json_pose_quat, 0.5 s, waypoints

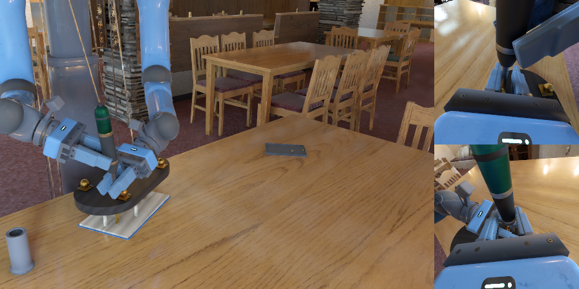R 525 -128 212, 55 74 -39, 76 -63 -14, 37. L 528 -134 135, 36 -84 -41, -93 -37 -4, 25. Base. Camera 1292 -403 573, -74 55 -38, 58 81 3
{"right": {"position": [0.525, -0.128, 0.212], "rotation": [0.285, -0.770, -0.320, -0.472], "gripper": 0.037}, "left": {"position": [0.528, -0.134, 0.135], "rotation": [0.289, 0.689, -0.480, 0.460], "gripper": 0.025}, "base": [0.000, 0.000, 0.000]}

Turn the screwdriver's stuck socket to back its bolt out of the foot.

{"right": {"position": [0.527, -0.128, 0.211], "rotation": [0.314, -0.751, -0.365, -0.451]}, "left": {"position": [0.523, -0.137, 0.135], "rotation": [0.377, 0.614, -0.573, 0.389], "gripper": 0.024}}
